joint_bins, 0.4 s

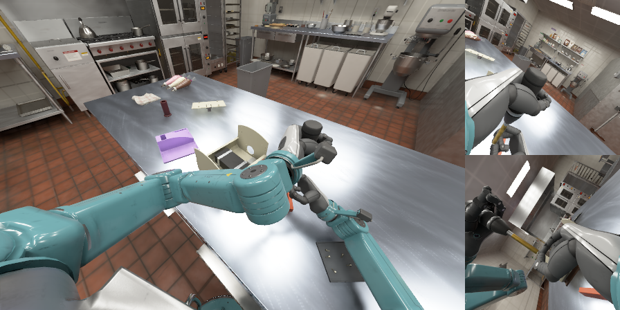R joints 31 20 -32 81 142 -57 -9, 464 -17 159, -47 82 33, 88 46 11, 0, tips 18 40 106, 19 53 107, 6 45 64. L joints 61 11 -65 129 -14 -89 134, 500 -68 305, 54 -81 -24, -84 -55 -5, 0, tips 15 -44 122, 21 -47 125, 5 -41 122. Torso joints 231. Base. Head 21 45. Camera 176 30 528, 66 26 -70, 36 -93 0

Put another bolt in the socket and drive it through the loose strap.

128 128 128 128 128 128 128 0 128 128 128 128 128 128 128 128 128 127 129 128 129 127 129 128 0 128 128 128 128 128 128 128 128 128 128 128 128 128 128 128
